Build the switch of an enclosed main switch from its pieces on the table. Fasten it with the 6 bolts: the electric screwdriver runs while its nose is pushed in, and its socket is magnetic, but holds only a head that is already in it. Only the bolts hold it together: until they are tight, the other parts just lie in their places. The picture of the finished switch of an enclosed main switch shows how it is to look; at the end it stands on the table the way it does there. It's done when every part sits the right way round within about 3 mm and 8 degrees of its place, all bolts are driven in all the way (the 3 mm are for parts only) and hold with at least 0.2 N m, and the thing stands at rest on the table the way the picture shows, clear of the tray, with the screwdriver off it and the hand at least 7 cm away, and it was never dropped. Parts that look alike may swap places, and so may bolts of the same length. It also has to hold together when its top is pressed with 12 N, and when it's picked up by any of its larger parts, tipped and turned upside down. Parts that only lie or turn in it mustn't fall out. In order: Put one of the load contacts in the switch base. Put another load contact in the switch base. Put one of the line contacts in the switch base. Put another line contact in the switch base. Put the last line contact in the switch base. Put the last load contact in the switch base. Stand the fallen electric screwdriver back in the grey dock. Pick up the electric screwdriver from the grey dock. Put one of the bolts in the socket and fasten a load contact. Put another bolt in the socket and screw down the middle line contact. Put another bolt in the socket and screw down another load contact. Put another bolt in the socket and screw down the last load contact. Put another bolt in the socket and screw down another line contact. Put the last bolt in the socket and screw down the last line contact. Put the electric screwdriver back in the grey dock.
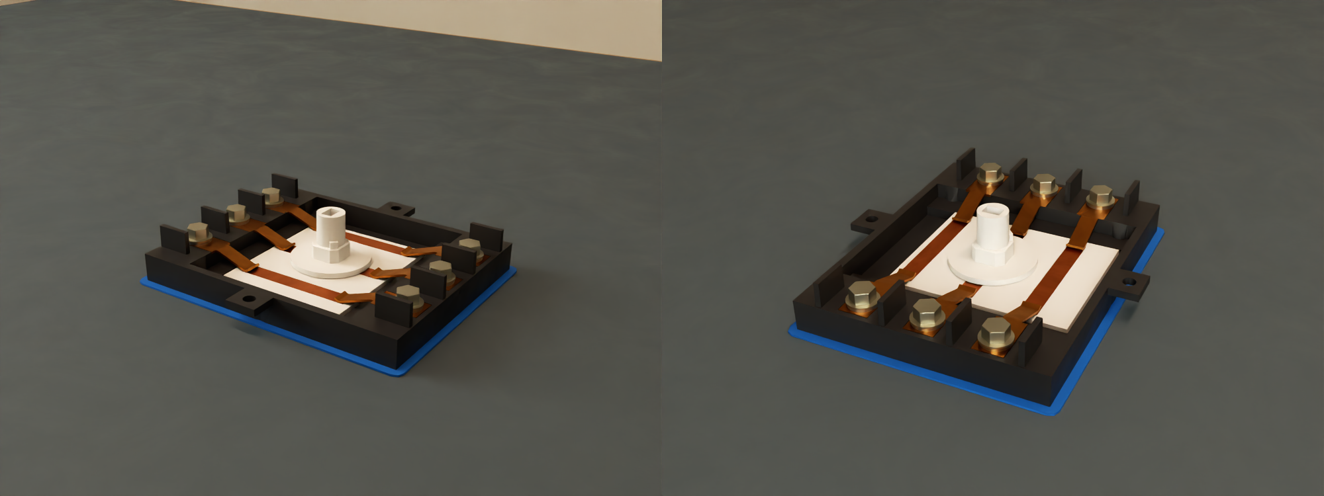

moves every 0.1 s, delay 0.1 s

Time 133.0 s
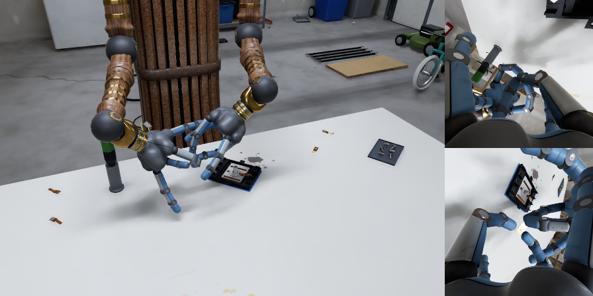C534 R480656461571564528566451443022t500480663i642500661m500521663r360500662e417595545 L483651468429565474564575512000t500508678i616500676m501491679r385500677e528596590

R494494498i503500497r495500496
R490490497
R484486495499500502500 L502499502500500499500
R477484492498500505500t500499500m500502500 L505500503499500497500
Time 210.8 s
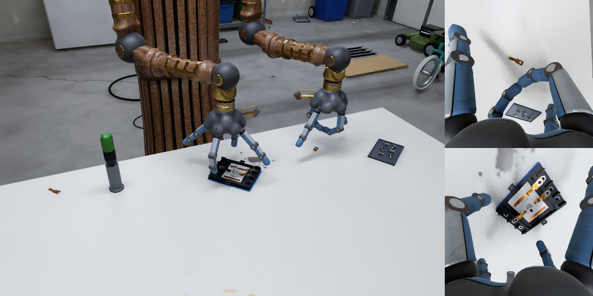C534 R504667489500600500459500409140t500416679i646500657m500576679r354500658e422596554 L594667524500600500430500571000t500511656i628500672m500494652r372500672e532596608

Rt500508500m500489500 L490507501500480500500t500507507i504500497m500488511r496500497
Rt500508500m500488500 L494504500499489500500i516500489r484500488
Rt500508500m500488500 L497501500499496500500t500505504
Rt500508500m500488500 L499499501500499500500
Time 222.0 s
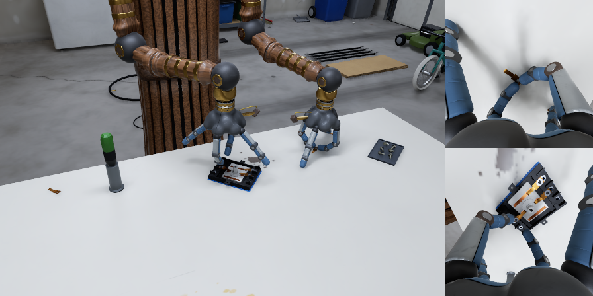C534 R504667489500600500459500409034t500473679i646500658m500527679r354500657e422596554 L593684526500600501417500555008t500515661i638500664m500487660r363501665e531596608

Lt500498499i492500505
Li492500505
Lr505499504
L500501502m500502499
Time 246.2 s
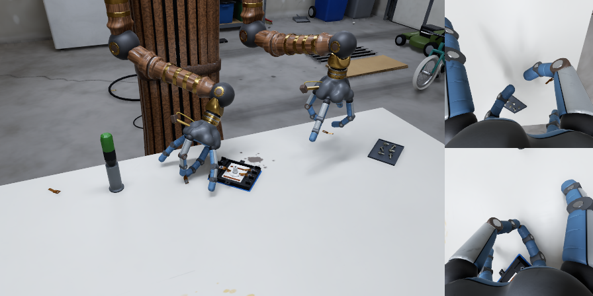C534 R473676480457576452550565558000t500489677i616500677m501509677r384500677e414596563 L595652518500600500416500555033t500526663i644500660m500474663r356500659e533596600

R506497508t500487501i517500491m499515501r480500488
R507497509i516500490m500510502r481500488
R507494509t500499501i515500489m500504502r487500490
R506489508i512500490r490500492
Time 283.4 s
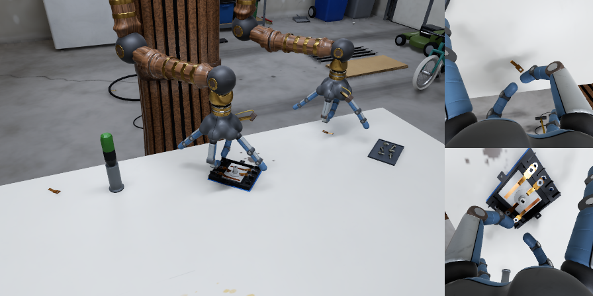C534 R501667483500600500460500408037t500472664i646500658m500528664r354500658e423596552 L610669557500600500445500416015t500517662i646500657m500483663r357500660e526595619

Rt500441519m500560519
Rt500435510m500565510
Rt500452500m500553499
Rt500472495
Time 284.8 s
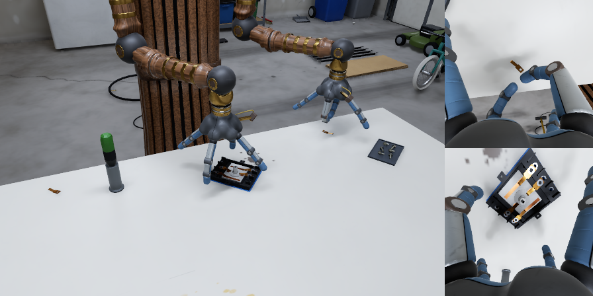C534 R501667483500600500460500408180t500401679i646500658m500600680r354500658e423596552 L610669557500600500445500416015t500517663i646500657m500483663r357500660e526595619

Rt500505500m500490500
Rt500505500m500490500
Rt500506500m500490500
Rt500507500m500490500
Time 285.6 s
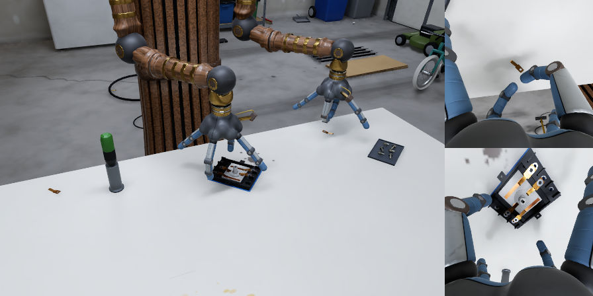C534 R501667483500600500460500408140t500417679i646500658m500577679r354500658e423596552 L610669557500600500445500416015t500517663i646500657m500483663r357500660e526595619

Rt500508500m500497500
Rt500498500
Rt500506500i496500503m500483498r503500503
Rt500518498i492500506m500467494r507500506
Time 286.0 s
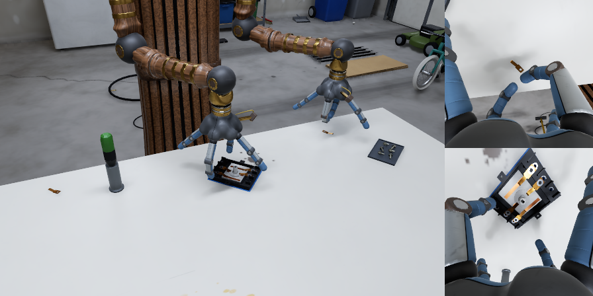C534 R501667483500600500460500408131t500422679i646500658m500573679r354500658e423596552 L610669557500600500445500416015t500517663i646500657m500483663r357500660e526595619

Rt500528496i492500506m500461491r507500506
Rt500498500i504500497m500513501r498500498
Ri506500496
Ri507500495
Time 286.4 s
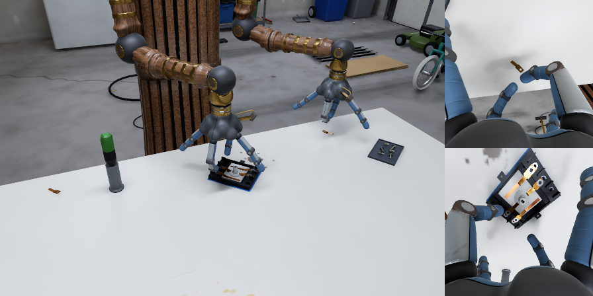C534 R501667483500600500460500408094t500438678i642500661m500552677r358500661e423596552 L610669557500600500445500416015t500517662i646500657m500483663r357500660e526595619

hold
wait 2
Rt500502500m500498500
Rt500507500m500492500
Rt500512500m500488500
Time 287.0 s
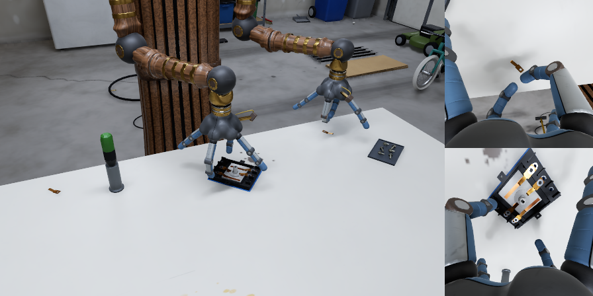C534 R501667483500600500460500408125t500428679i646500657m500572679r354500658e423596552 L610669557500600500445500416015t500517663i646500657m500483663r357500660e526595619

Rt500512500m500488500
Rt500512500m500488500
Rt500512500m500488500
Rt500513500m500488500
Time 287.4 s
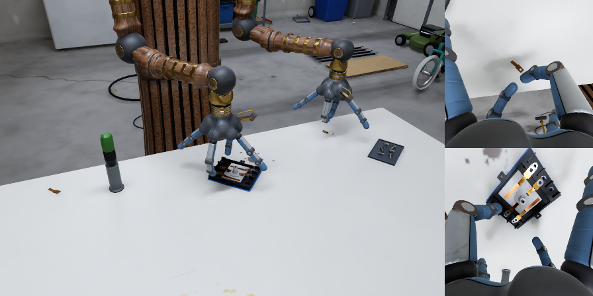C534 R501667483500600500460500408096t500443679i646500657m500558679r354500658e423596552 L610669557500600500445500416015t500517662i646500657m500483663r357500660e526595619

Rt500513500m500488500
Rt500513500m500488500
Rt500513500m500488500
Rt500513500m500488500
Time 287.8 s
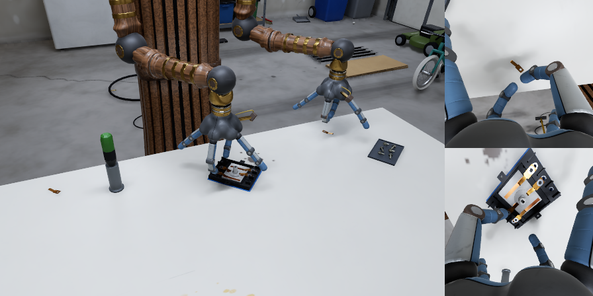C534 R501667483500600500460500408066t500459679i646500657m500544679r354500658e423596552 L610669557500600500445500416015t500517663i646500657m500483663r357500660e526595619

Rt500512500m500488500
Rt500506500m500488500
Rt500503499m500497499
Rt500511495i497500503m500487494r504500503
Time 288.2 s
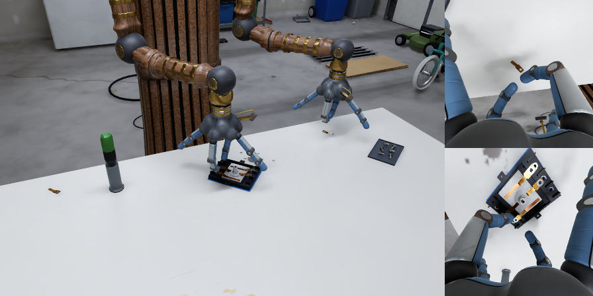C534 R501667483500600500460500408040t500472679i646500657m500531679r354500658e423596552 L610669557500600500445500416015t500517663i646500657m500483663r357500660e526595619

Rt500517491i493500506m500478488r507500506
Rt500518491i493500506m500476487r508500506
Rt500510495i492500506m500485492r508500506
Rt500501501i492500506m500497500r508500506
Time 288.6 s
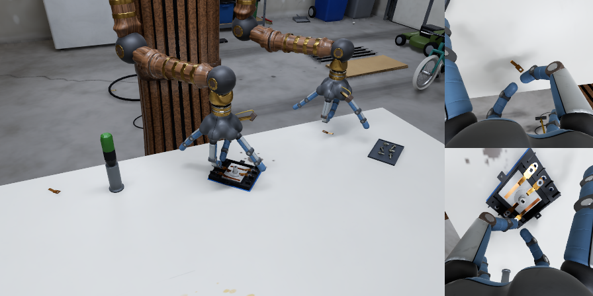C534 R501667483500600500460500408001t500489670i640500663m500510668r361500663e423596552 L610669557500600500445500416015t500517663i646500657m500483663r357500660e526595619

Rt500483509i507500494m500519512r491500493
Rr490500492
Rt500488505r490500492
hold
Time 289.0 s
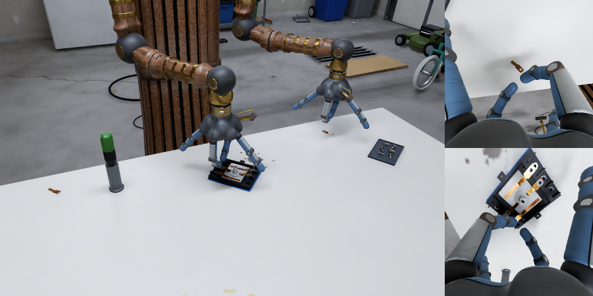C534 R501667483500600500460500408029t500475678i644500660m500523677r356500660e423596552 L610669557500600500445500416015t500517663i646500657m500483663r357500660e526595619

hold
Rt500499500
hold
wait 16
L498506501
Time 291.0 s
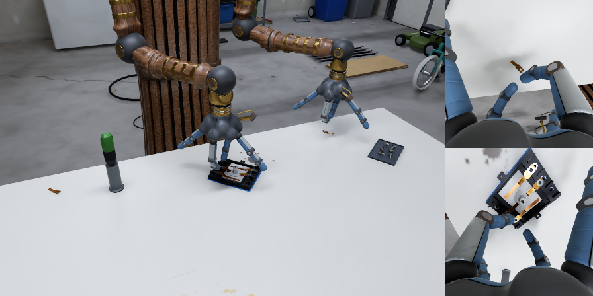C534 R501667483500600500460500408033t500474679i646500658m500527679r354500658e423596552 L610669557500600500445500416015t500517663i646500657m500483663r357500660e526595619

L497514502
L496521502500501500500
L496527502
L497523502
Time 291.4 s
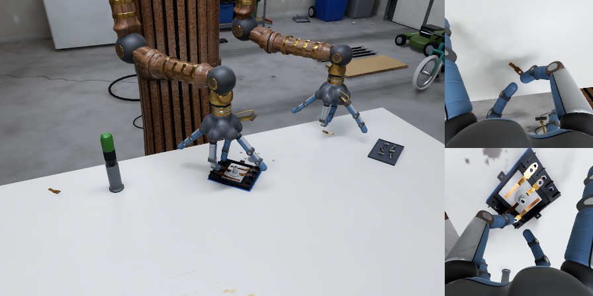C534 R501667483500600500460500408034t500474679i646500658m500527679r354500658e423596552 L609677557500600501444500417015t500517662i646500657m500483663r357500660e526595619

L498515502
L498508501
L498504501
L498502500
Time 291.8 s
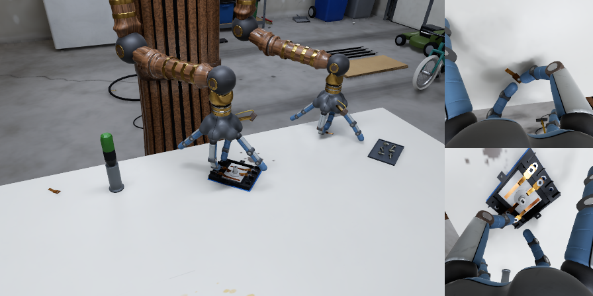C534 R501667482500600500460500408034t500474679i646500658m500527679r354500658e423596552 L608683558500600500444500417015t500517662i646500657m500483663r357500660e525595618

L499501500
L499501500
R499499500
Lt500499500m500501500r497500497
Li499500501m500502499r498500498
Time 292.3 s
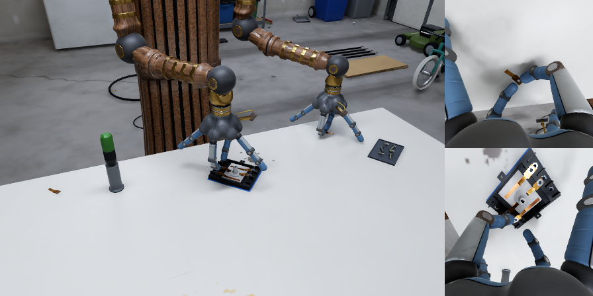C534 R501667482500600500460500408034t500474679i646500658m500527679r354500658e423596552 L608684558500600500444500417014t500517662i646500657m500483663r357500660e526595618

Lt500497498i496500503m500505497r502500501
Li494500505r505500504
Li492500506m500504498r506500505
Lt500499500i493500505r504500503
Li492500506
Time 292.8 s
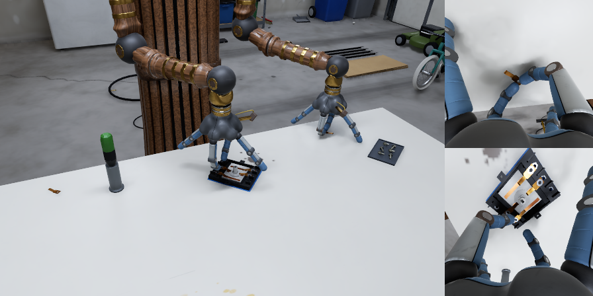C534 R501667482500600500460500408034t500474679i646500658m500527679r354500658e423596552 L608684557500600500444500417008t500515661i640500662m500487660r365500667e526595618

Lr502500501
Lt500498499i494500505m500502499r502500501
Li493500505r504500502
Li492500505r505500503
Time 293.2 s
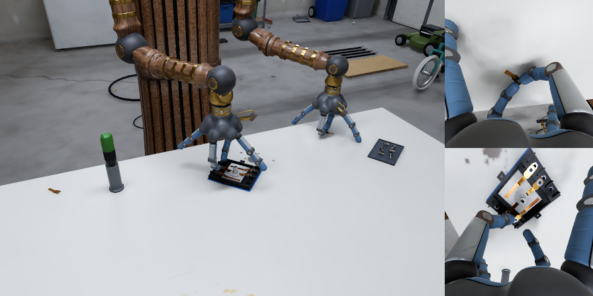C534 R501667482500600500460500408034t500474679i646500658m500527679r354500658e423596552 L608684557501600500444500417008t500514661i638500664m500487661r368500669e525595619

Li492500505r506500503
L498499501i492500505r506500503
L498496501r505500503
L499493501r505500502
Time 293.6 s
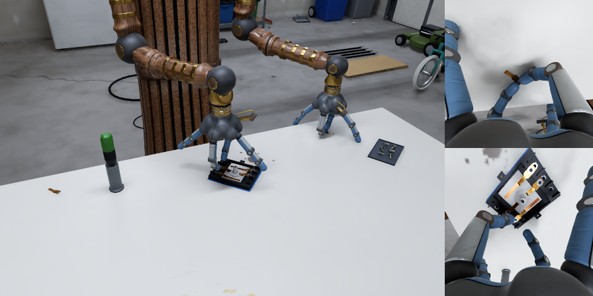C534 R501667482500600500460500408034t500474679i646500658m500527679r354500658e423596552 L608684557501600500444500417007t500514661i635500665m500487661r375500673e525595619

L499491501i494500504
L499490500i495500503
L499492500i496500503
Li496500503
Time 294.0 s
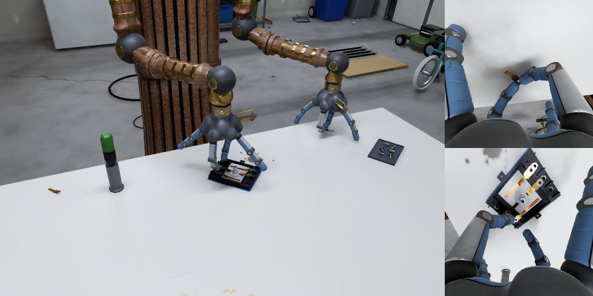C534 R501667482500600500460500408034t500474679i646500658m500527679r354500658e423596552 L608680558500600500444500417007t500514661i628500670m500487661r380500674e525595619

L500498500i496500503m500503498
Li494500503
hold
hold
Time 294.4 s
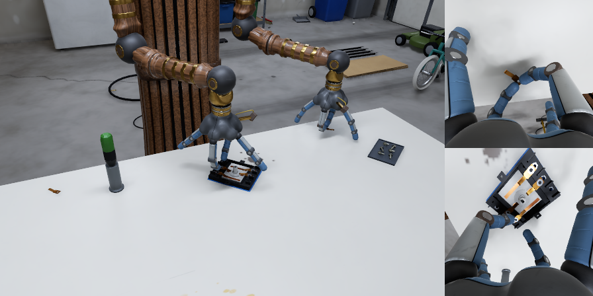C534 R501667482500600500460500408034t500474679i646500658m500527679r354500658e423596552 L608680558500600500444500417007t500514661i622500673m500487661r380500674e525595619

hold
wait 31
R500498499500498499500 L497497499500503500500
R502497495501494498500 L495495496499506501500
R504495490501489496500 L491493491498511503500
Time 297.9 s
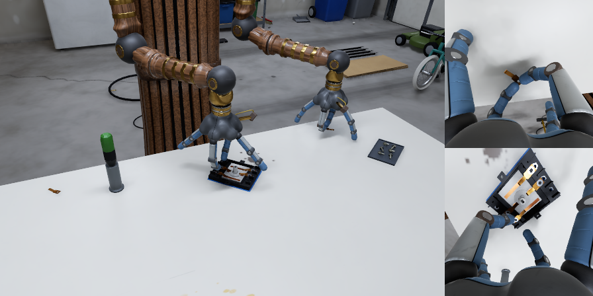C534 R502666482501600500462501407034t500474679i646500658m500527679r354500658e424596551 L607679557500600500442500419007t500514661i620500674m500487661r380500674e525595619

R507492485501483494500 L488490486498517505500
R510489482501477492500 L484486481497523506500
R511487480501472489500 L480484478495529507500
R512484481500469487500 L477484475492533508500
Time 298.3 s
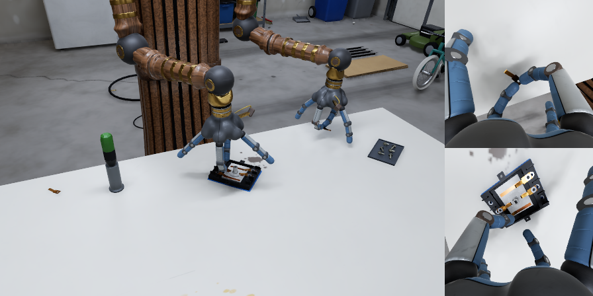C534 R506663475510599504492505400034t500474679i646500658m500527679r354500658e426595546 L601675550492600497420492440007t500514661i620500674m500487661r380500674e527595617

R514484484498467486500 L476484473491534508500
R514484487496466486500 L476485472489535508500
R513485491495466485500 L475486471488535508500
R512486495494467484500 L475487470487535507500
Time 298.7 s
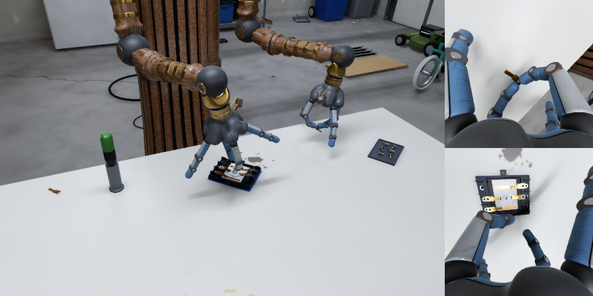C534 R514656468527596510544497410034t500474679i646500658m500527679r354500658e427594541 L590668537477597491403476492007t500514661i620500674m500487661r380500674e530596613

R511485499493468484500 L476486470485534507500
R511485502491469483500 L476487471484533506500
R511485505489469482500 L476488471483533505500
R511485509488470482500 L476490472481533505500
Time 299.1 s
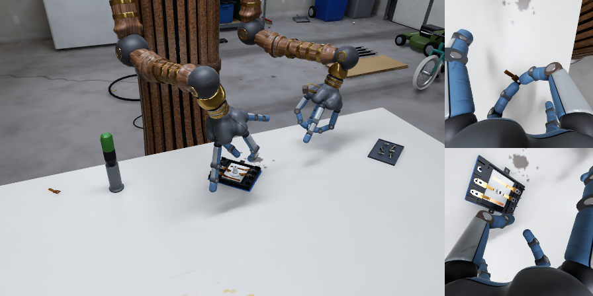C534 R520649468544588517578472444034t500474679i646500658m500527679r354500658e426594540 L579662523462591485416473548007t500514661i620500674m500487661r380500674e532596606

R512485512487471482500 L477491472480531505500
R512485517485472481500 L477492472479530504500
R511486522484473481500 L477494471477530503500
R511488525485476482500 L476495471476529503500
